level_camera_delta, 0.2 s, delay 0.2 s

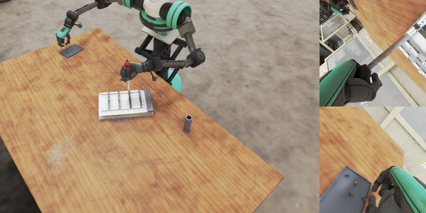R -625 1079 1541, -8 100 -4, -62 -8 -78, 2, tips 17 35 106, 18 59 108, 6 43 74, -10 40 66, -21 39 59. L -160 932 1044, -63 11 -77, 75 -16 -64, 0, tips 35 -64 103, 20 -38 67, 6 -36 67, -9 -33 63, -22 -31 61. Base. Camera 1115, 4 74 67, 100 -6 0

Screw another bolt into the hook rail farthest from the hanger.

R501523500499493501499t500500500i500500500m500500500r500500500l499500499 L500500500500500500500t499499499i500492489m500490492r499490492l501491488 B500500500
